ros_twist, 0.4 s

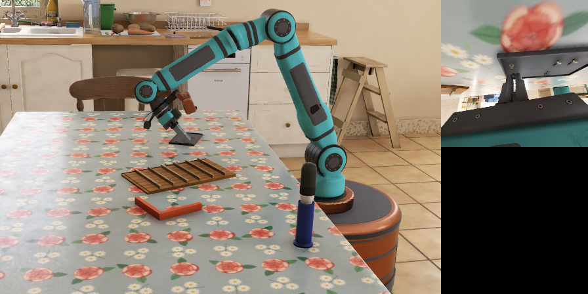R 659 -184 780, -42 55 -72, -72 -69 -10, 6. Base. Camera 1953 1412 1395, -65 -70 -30, -74 67 3

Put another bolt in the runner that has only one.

twist: {linear: {x: 0.054, y: 0.078, z: 0.076}, angular: {x: -0.40, y: -0.35, z: -0.23}}
gripper: {position: 0.007}
cmd_vel: {linear: {x: 0.000, y: 0.000}, angular: {z: 0.000}}
